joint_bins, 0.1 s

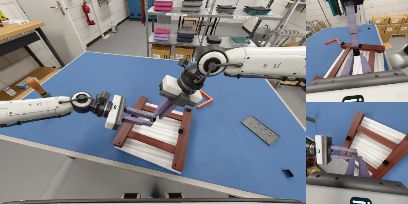R joints 101 39 -100 115 -76 58 71, 399 -24 170, 0 45 -89, 0 -89 -45, 14. L joints 78 54 -103 111 -39 28 102, 401 13 127, 1 -89 -46, -100 -1 0, 25. Torso joints 326. Base. Camera 148 0 533, 66 0 -75, -1 -100 0

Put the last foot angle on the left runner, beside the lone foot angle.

127 128 128 127 127 128 128 27 128 128 128 128 128 128 128 2 128 128 128 128
